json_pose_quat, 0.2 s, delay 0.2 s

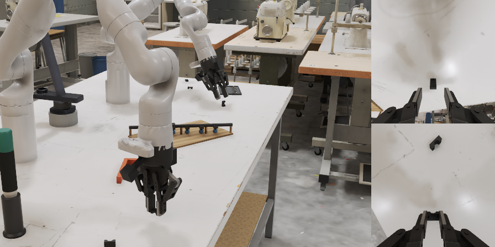R 572 -548 808, 0 -1 -100, -94 35 -1, 23. L 466 429 813, 45 -22 -87, 44 90 0, 42. Camera 946 -1486 1326, -30 90 -31, 95 32 1
{"right": {"position": [0.572, -0.548, 0.808], "rotation": [0.000, -0.571, 0.821, -0.003], "gripper": 0.023}, "left": {"position": [0.466, 0.429, 0.813], "rotation": [0.251, 0.218, 0.942, -0.058], "gripper": 0.042}}

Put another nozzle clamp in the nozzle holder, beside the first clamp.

{"right": {"position": [0.545, -0.481, 0.833], "rotation": [0.001, -0.531, 0.847, -0.004], "gripper": 0.012}}
